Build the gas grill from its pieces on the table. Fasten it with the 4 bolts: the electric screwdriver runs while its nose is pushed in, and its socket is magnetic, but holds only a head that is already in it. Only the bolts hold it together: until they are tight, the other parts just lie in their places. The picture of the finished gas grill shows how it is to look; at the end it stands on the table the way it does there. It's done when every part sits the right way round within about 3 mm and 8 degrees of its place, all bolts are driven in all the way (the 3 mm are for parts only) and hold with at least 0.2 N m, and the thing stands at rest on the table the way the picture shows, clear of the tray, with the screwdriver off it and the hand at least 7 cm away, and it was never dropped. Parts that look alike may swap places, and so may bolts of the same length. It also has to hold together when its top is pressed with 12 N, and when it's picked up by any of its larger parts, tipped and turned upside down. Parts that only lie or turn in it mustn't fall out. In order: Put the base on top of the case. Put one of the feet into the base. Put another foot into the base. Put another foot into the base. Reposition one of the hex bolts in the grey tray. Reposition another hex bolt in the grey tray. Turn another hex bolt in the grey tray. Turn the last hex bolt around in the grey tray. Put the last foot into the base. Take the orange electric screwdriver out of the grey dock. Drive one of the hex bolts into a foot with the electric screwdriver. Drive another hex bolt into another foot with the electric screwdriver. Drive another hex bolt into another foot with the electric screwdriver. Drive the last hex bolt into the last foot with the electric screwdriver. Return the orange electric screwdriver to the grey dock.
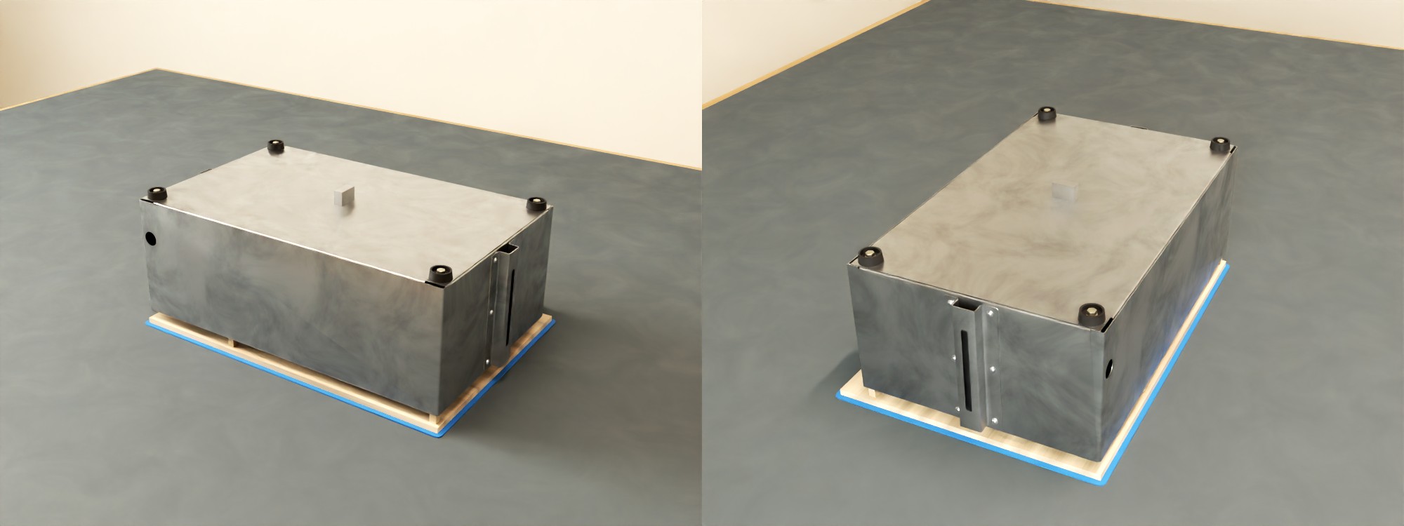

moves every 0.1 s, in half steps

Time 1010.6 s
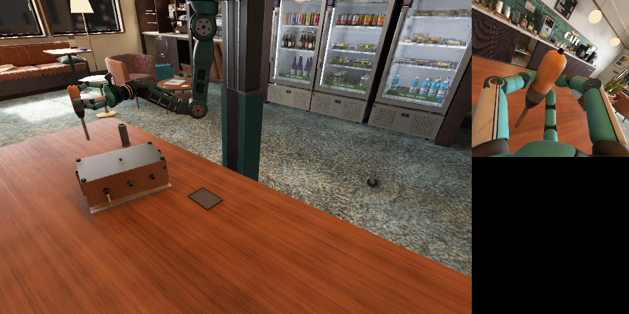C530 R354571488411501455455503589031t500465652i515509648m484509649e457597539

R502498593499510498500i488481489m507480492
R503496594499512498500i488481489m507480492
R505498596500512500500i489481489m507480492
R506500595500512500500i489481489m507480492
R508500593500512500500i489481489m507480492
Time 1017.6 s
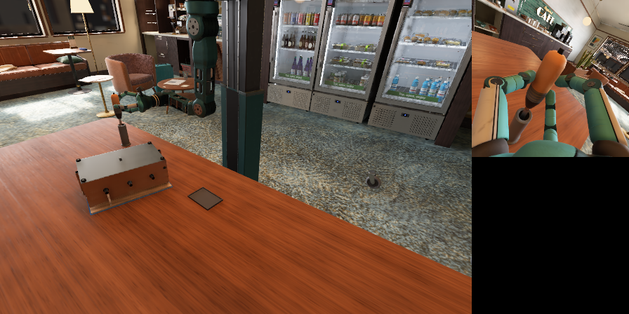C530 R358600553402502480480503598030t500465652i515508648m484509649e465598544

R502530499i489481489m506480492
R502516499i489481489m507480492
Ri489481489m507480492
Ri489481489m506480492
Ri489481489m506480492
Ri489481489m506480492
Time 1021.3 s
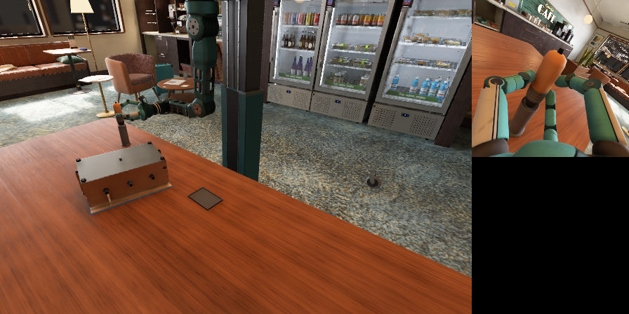C530 R358610553402502480480503598031t500464652i515508648m484509648e464597544

Rt500499500
Rt500499500i502501500m498501500
Rt500499499i503502500m498501500
Rt500498499i504502500m497502500
hold
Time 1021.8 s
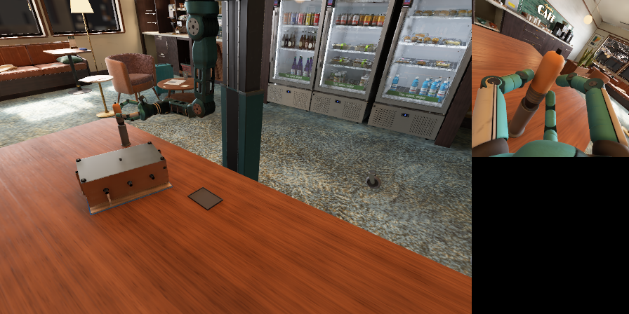C530 R358609553402502480480503598037t500460652i517510648m481511648e464597544

Rt500499500m497502500
Rt500494501i513507503m487508503
Rt500493501i516509504m485509503
R500500500t500495501i516509504m486508503
Rt500500501
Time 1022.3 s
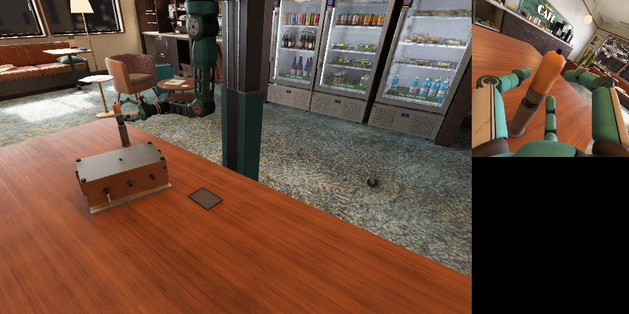C530 R358609553402502480480503598064t500454652i532519652m467519651e464597544

Rt500503500i505503501m496502501
hold
R507500502
R518500503m499501500
R533498507
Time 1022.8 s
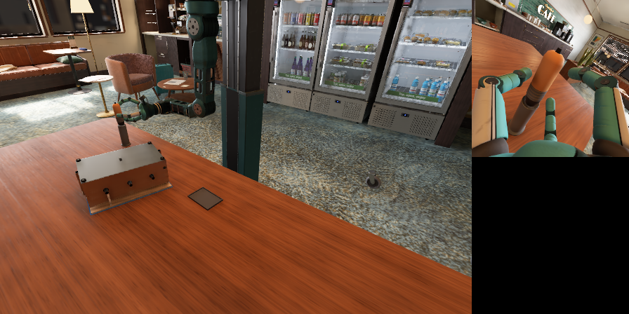C530 R360609554402502480480503598069t500456653i537521653m463521652e465598544

R547498508
R553498509
R553498509
R543498509
R528500506
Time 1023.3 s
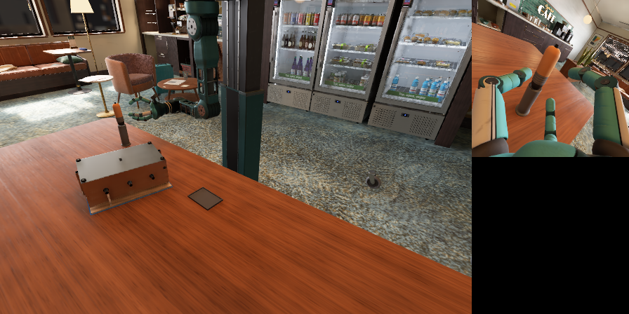C530 R373609556402502480480503598069t500456653i537521653m463522652e471597538

R514500504
R504500502
hold
hold
hold
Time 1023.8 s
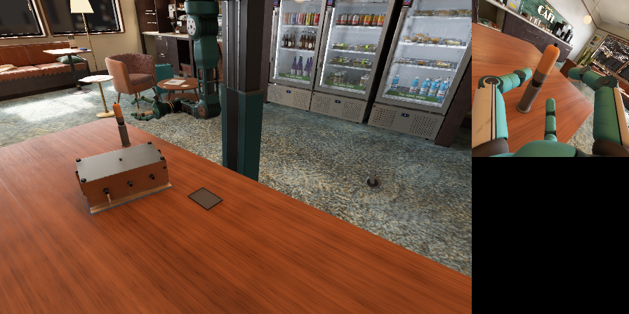C530 R375609557402502480480503598069t500456653i537521653m463522652e471597537

hold
hold
hold
hold
hold
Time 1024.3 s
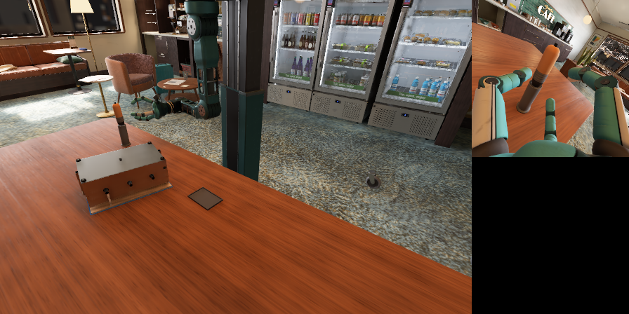C530 R375609557402502480480503598069t500456653i537521653m463522652e471597537

done
